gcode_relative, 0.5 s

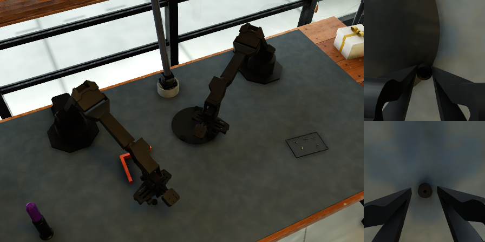R 520 -288 25, 0 0 -100, -37 93 0, 36. L 347 33 29, -1 -1 -100, 84 55 -1, 20. Camera 1222 -504 1310, -59 28 -76, 43 90 0

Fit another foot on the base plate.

T1 G91 G1 X-0.4 Y-0.2 Z-0.7 A-0.1 B0.0 C0.0 S35.8
T2 G91 G1 X0.1 Y1.2 Z-3.5 A0.2 B-0.1 C0.0 S15.2
